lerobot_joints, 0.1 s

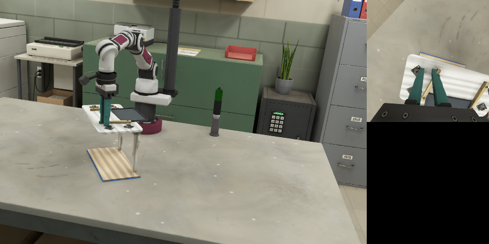R joints 0 52 44 -31 101 -167, 537 2 207, -1 0 -100, -70 -72 1, 19. Camera 1778 473 669, -94 -15 -32, -19 98 9
{"j1.pos": -0.3, "j2.pos": 52.4, "j3.pos": 43.6, "j4.pos": -31.3, "j5.pos": 101.4, "j6.pos": -167.1, "grip.pos": 24}

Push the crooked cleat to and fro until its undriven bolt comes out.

{"j1.pos": -0.3, "j2.pos": 52.5, "j3.pos": 43.6, "j4.pos": -31.6, "j5.pos": 101.6, "j6.pos": -167.4, "grip.pos": 35}
